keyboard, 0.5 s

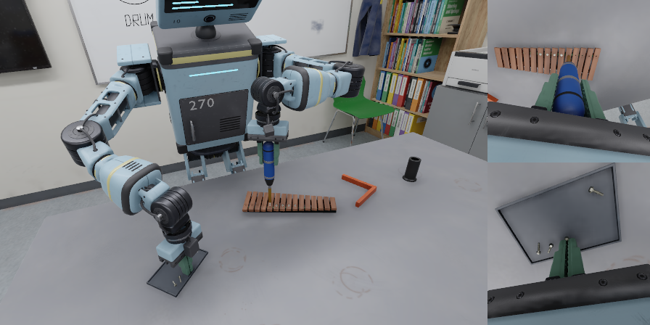R -189 570 460, -1 100 -1, 50 1 86, 2. L 51 381 687, 0 100 1, -96 0 28, 34. Base. Camera 585, -3 49 87, 100 7 0

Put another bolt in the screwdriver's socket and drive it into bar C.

R> x2 L> d1 f1 x14
